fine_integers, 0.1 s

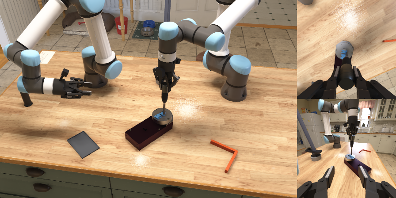R 439 -310 240, -26 95 -17, 97 26 0, 58. L 392 47 259, 1 -2 -100, 50 87 -1, 30. Camera 1408 142 1025, -76 -13 -64, -16 99 -1
43921,-31024,24049,-11171,-14641,-9438,5786,39167,4734,25900,8107,30227,-207,3030

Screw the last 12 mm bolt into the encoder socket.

43907,-31017,24056,-11170,-14643,-9437,5786,38951,4692,26004,8103,30187,-159,0
